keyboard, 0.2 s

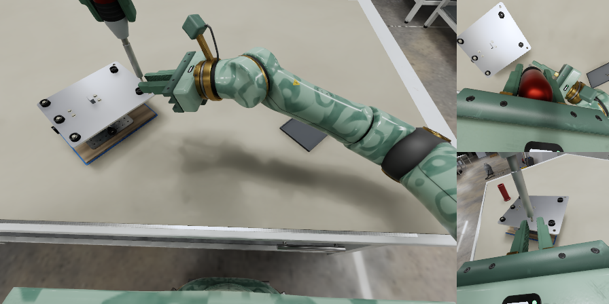R -155 289 328, -92 28 27, 28 0 96, 16. L -167 161 335, -2 96 29, 100 2 2, 36. Base. Camera 447, 0 86 51, 100 0 0

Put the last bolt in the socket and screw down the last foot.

R> d21 r2 s5 k3 e1 x5 L> a4 r5 w5 k1 e6 x36
